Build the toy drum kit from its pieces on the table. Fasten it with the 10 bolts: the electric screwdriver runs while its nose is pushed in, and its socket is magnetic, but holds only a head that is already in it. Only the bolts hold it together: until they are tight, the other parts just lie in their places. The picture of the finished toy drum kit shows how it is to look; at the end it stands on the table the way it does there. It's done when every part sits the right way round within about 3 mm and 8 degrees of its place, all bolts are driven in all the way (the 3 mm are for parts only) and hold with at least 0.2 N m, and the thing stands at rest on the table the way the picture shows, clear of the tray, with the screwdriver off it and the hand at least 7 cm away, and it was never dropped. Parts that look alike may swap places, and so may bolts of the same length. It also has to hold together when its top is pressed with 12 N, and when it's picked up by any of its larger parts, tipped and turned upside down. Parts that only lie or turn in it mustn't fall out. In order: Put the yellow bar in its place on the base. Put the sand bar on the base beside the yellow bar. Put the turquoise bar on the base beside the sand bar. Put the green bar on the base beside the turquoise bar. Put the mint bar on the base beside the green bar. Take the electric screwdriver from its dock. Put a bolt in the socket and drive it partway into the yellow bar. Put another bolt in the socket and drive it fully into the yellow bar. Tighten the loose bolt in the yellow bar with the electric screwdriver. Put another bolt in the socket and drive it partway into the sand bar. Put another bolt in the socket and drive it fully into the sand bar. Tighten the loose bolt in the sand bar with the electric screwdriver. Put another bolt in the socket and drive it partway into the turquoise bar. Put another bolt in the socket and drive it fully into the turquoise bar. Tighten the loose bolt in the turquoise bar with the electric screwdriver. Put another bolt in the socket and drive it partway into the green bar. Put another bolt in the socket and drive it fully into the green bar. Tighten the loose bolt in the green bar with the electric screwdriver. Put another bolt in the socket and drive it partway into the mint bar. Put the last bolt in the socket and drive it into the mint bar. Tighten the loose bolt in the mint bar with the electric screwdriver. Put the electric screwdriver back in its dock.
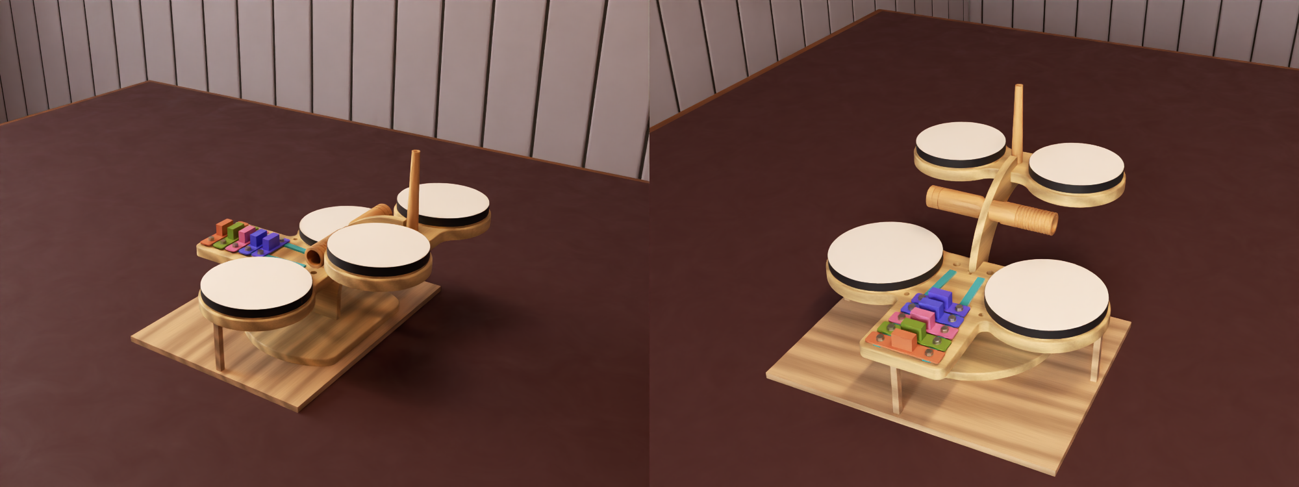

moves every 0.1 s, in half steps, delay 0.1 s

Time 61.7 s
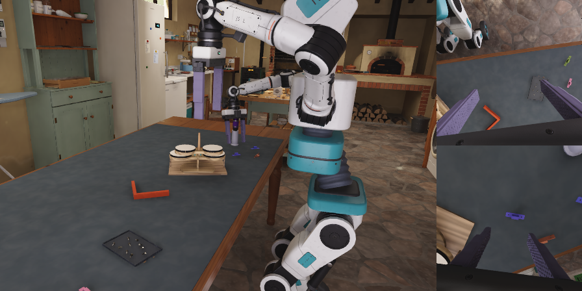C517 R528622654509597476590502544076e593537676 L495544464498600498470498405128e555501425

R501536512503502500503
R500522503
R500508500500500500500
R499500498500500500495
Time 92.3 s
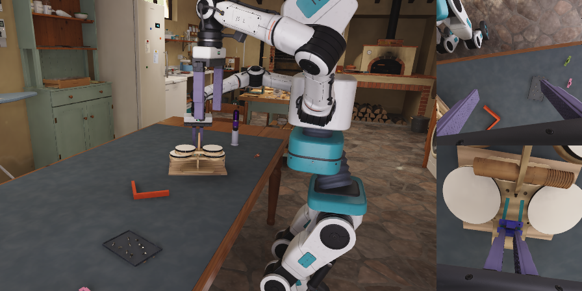C517 R479619619499597524401501490017e545532633 L495544464498600498470498405128e555501426

hold
hold
hold
hold
hold
hold
hold
hold
R500504500
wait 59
L496502495
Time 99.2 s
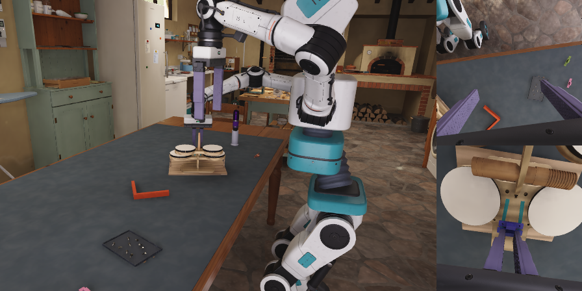C517 R478620619499597524401501490017e545533633 L495544464498600498470498405128e555501426

L490504487502502503500
L483508480504502505500e506510491
L476514471502502506500e510510490
L471518461503504508500e510516487
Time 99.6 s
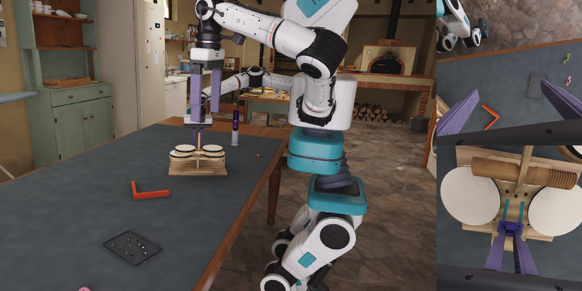C517 R478620619499597524401501490017e545533633 L492546460495600500468498405128e556503424

L467522452504506509500e511524482
L463528443503508510500e510530480
L460534435501508512500e510534480
L458542429500510513500e510538480
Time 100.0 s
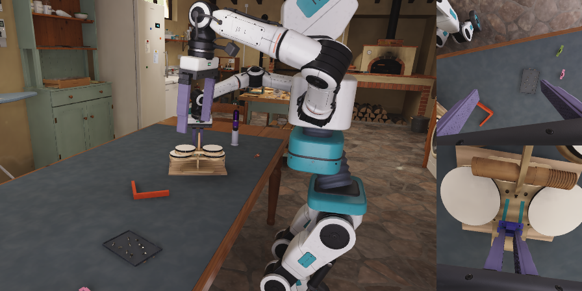C517 R478620619499597524401501490017e545533633 L484552448488599504463499407128e558510420

L456552423497512512500e507540480
L456562420496516511500
L458570419493520510500
L459578421490522510500
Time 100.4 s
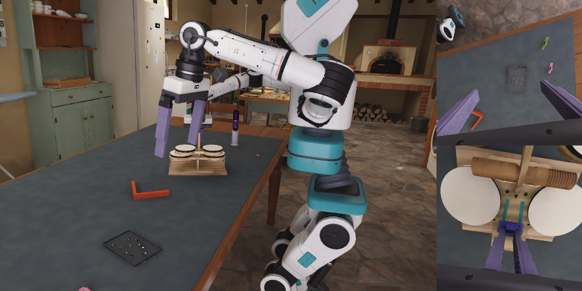C517 R478620619499597524401501490017e545533633 L475565431480598504452494412128e559520415

L460586423487526510500e496548488
L461592427483530507500e490552490
L461596434479534505500e484552495
L462596441475538503500e479548498
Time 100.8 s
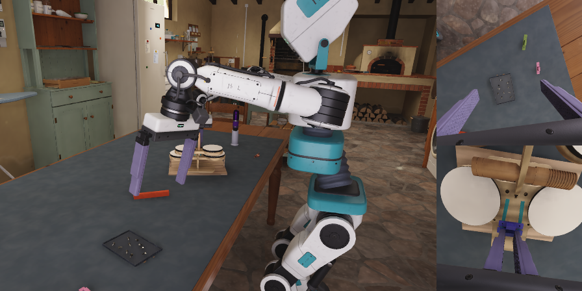C517 R478620619499597524401501490017e545533633 L466585415475597499434482427128e556531413

L461594447473542500500e474546502
L460588455470544500500
L460582463468548497500
L459572468465550496500
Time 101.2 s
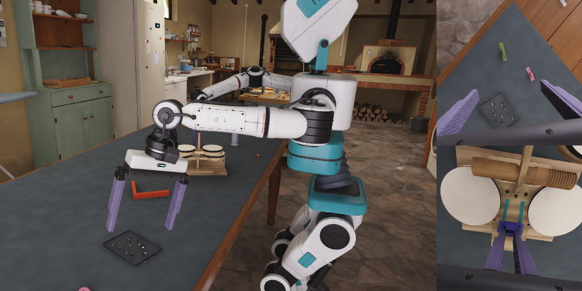C517 R478620619499597524401501490017e545533633 L458604406474596487414471458128e550540415

L455562473465552496500
L452550476464552495500e465524516
Re499502498 L450538480462552493500e463514517
L451526484462550493500
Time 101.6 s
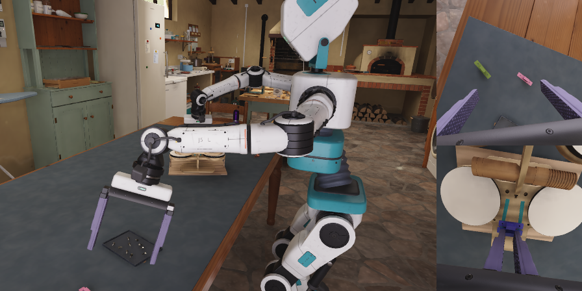C517 R478620619499597524401501490017e545532633 L448616401471592474405470501128e542546418

L448514484460552493500e466508518
L450508487462546493500
L456498488468540494500e473496515
L461496491470536493500
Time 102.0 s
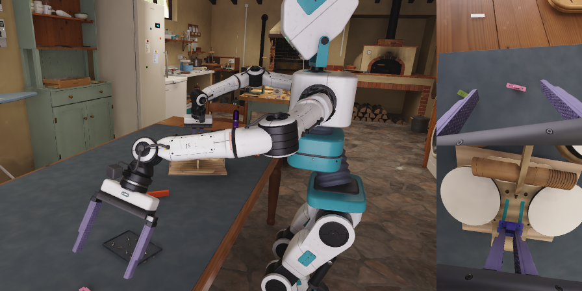C517 R478620619499597524401501490017e545532633 L438618399464585461411481541128e535547422

L462488493472530493500e480494513
L471492494476524495500
L474488495480520497500
L482492496486514498500
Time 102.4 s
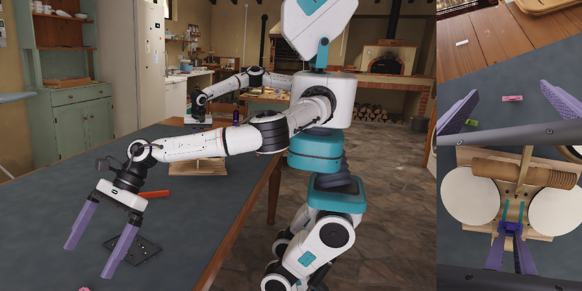C517 R478620619499597524401501490017e545533633 L431616397459579454421494560128e531547424

L489494498492508499500
Le496492501
hold
hold
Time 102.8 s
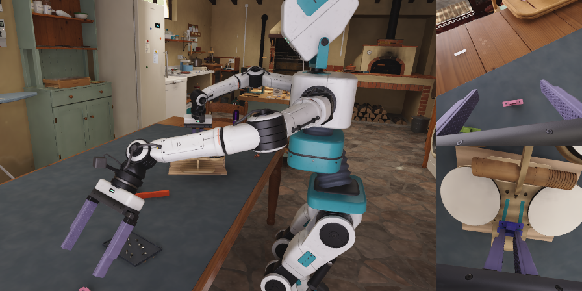C517 R478620619499597524401501490017e545533633 L430615397458577452423497564128e530546425

hold
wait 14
R500504500500500500515 L499506498500500500477
R500504500500500500510 L499518498
R500500500 L500532500499502498460
